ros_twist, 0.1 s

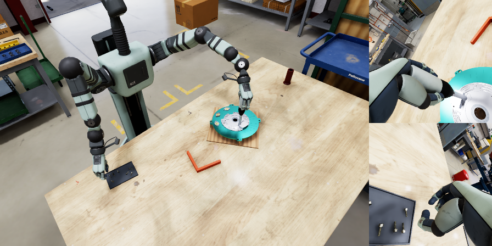R 445 -426 71, 0 -1 -100, 77 -63 1, 7, tips 15 25 90, 15 53 91, 6 37 62, -9 34 55. L 669 267 196, 1 -6 -100, -89 46 -4, 27, tips 10 -19 104, 21 -58 105, 4 -59 105, -8 -36 47. Base. Camera 1154 -475 983, -55 42 -72, 66 75 -7

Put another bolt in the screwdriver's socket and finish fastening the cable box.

right_twist: {linear: {x: 0.000, y: 0.000, z: 0.000}, angular: {x: 0.00, y: 0.00, z: 0.00}}
right_gripper: {position: 0.007}
right_thumb: {thumb_x: 0.000, thumb_y: 0.000, thumb_z: 0.000}
right_index: {index_x: 0.000, index_y: 0.000, index_z: 0.000}
right_middle: {middle_x: 0.000, middle_y: 0.000, middle_z: 0.000}
right_ring: {ring_x: 0.000, ring_y: 0.000, ring_z: 0.000}
left_twist: {linear: {x: 0.001, y: -0.003, z: 0.007}, angular: {x: 0.00, y: 0.00, z: 0.00}}
left_gripper: {position: 0.012}
left_thumb: {thumb_x: 0.000, thumb_y: 0.000, thumb_z: 0.000}
left_index: {index_x: 0.000, index_y: 0.000, index_z: 0.000}
left_middle: {middle_x: 0.000, middle_y: 0.000, middle_z: 0.000}
left_ring: {ring_x: 0.000, ring_y: 0.000, ring_z: 0.000}
cmd_vel: {linear: {x: 0.000, y: 0.000}, angular: {z: 0.00}}
